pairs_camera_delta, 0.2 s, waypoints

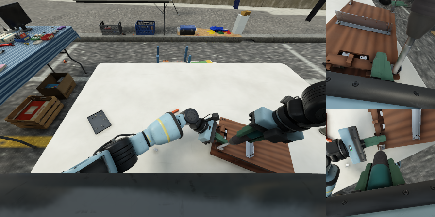R 289 97 406, -21 52 83, 89 45 -5, 32. L 282 154 539, 83 55 10, -41 72 -56, 0. Base. Camera 609, 0 -62 -78

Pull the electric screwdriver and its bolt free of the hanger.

R: position x=+13 y=+2 z=+1 rotation rx=+1.5 ry=-2.4 rz=+2.6 grip=-32 | L: position x=-2 y=+13 z=+16 rotation rx=+0.6 ry=-2.4 rz=+1.8 grip=+1 | base forward=+0 left=+0 turn_left=+0.0
